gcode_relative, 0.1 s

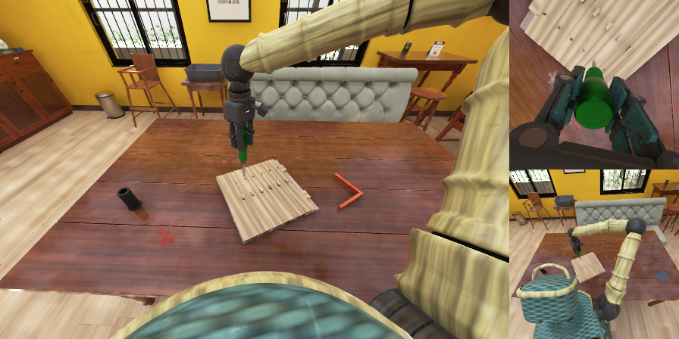R 622 -72 213, 0 1 -100, -65 76 0, 36. Base. Camera 131 -17 549, 71 -14 -69, -20 -98 0

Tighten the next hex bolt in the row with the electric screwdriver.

G91 G1 X-0.1 Y-0.4 Z-0.6 A-0.2 B0.1 C-3.0 S0.0
